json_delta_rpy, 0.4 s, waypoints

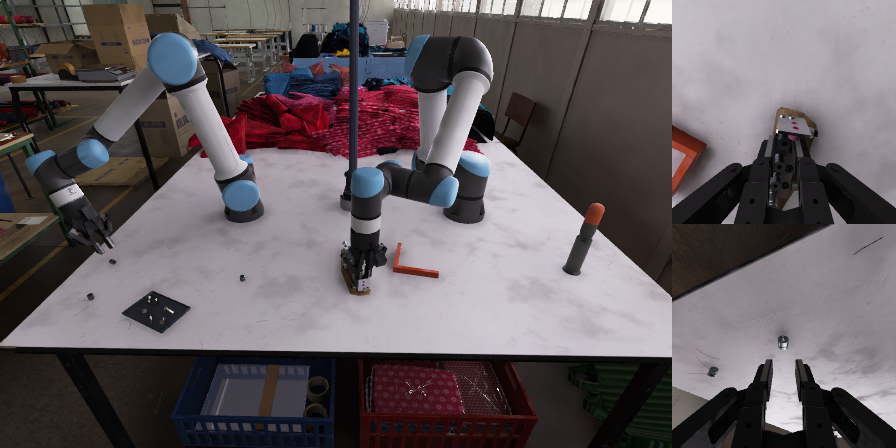R 379 -771 71, 15 39 -91, -93 36 0, 26. L 486 25 57, 0 -1 -100, 43 -91 1, 19. Camera 1267 -17 686, -85 -3 -52, -3 100 -1

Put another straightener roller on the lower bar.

{"right": {"position": {"x": 1.4, "y": 1.3, "z": -38.4}, "rotation": {"roll": -0.2, "pitch": -0.4, "yaw": -0.7}}, "left": {"position": {"x": 0.7, "y": -0.4, "z": 13.8}, "rotation": {"roll": -0.1, "pitch": 0.0, "yaw": 0.0}}}
